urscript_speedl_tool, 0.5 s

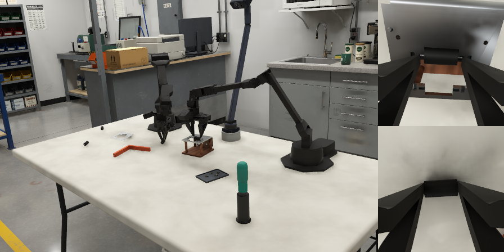R -174 607 1862, -13 99 2, -20 -1 -98, 32. L 4 542 1697, -1 100 0, 81 1 -59, 41. Camera 632, -2 28 96, 100 6 0

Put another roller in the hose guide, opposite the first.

speedl(in_tool([0.003, 0.012, -0.060, 0.00, 0.00, 0.09]), a=5) # right
rq_move(170) # right
speedl(in_tool([-0.043, 0.044, -0.069, 0.00, 0.00, 0.19]), a=5) # left
rq_move(15) # left
